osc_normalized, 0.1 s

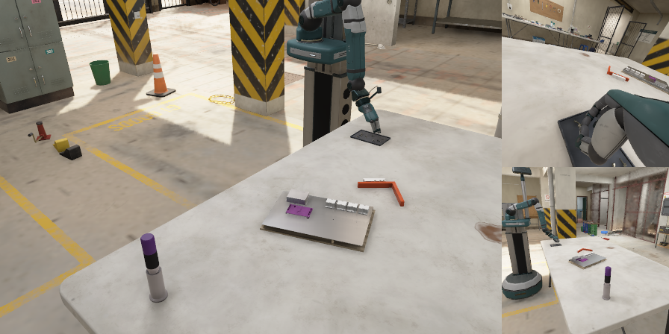R 197 544 29, -28 29 -91, 72 70 0, 0, tips 18 38 106, 19 51 108, 7 44 68. Base. Camera 1726 1502 815, -56 -68 -48, -76 65 -4

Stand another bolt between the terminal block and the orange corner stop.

[0.108, -0.042, 0.046, 0.023, 0.015, -0.095, 1.00, 0.000, 0.000, 0.000, 0.000, 0.000, 0.000, 0.000, 0.000, 0.000, 0.000, 0.000, 0.000]
